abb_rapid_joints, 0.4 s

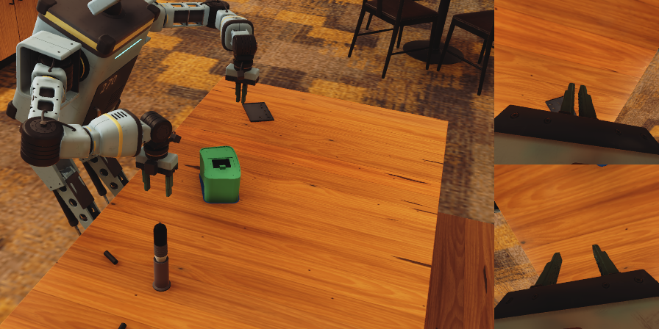R joints 106 67 -94 125 -100 82 -29, 397 -300 880, 1 1 -100, 100 -3 1, 59. L joints 102 58 -82 115 83 -91 146, 449 281 912, 0 0 -100, -100 -1 0, 9. Torso joints 426. Base. Camera 1042 -1597 1923, -24 80 -55, 95 32 6
T_ROB_R: MoveAbsJ [105.6,67.0,-93.5,125.3,-99.6,82.3,-29.4], vmax, fine, tool0;
T_ROB_R: g_MoveTo 58.7;
T_ROB_L: MoveAbsJ [102.0,58.4,-81.7,115.2,83.1,-90.6,146.4], vmax, fine, tool0;
T_ROB_L: g_MoveTo 8.9;
Set_torso [426.2];
Set_base [0.0,0.0,0.0];

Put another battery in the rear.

T_ROB_R: MoveAbsJ [102.0,81.4,-92.8,123.8,-100.2,78.5,-32.3], vmax, fine, tool0;
T_ROB_R: g_MoveTo 62.4;
T_ROB_L: MoveAbsJ [102.0,58.4,-81.7,115.2,83.1,-90.7,146.5], vmax, fine, tool0;
T_ROB_L: g_MoveTo 9.4;
